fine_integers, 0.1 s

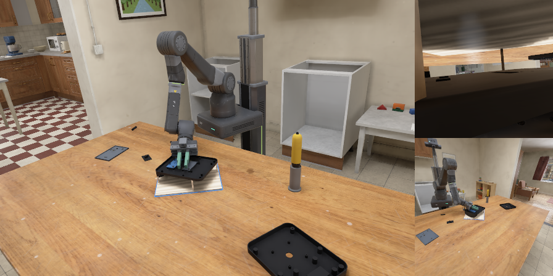R 514 367 78, 54 78 -32, -82 57 0, 17. Base. Camera 930 1305 630, -46 -79 -40, -85 53 -8
51429,36682,7837,-9031,17245,6546,1716,0,0,0

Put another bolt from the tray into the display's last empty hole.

51479,36664,8037,-9030,17247,6547,1716,-1,3,0
